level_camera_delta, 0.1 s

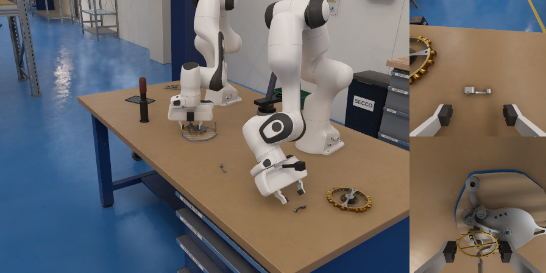R -52 665 1624, 1 100 0, 100 -1 2, 58. L 298 674 1071, 47 67 -57, -77 0 -64, 70. Camera 713, 1 40 92, 100 -2 0

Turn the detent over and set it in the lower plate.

R500500500500500500515
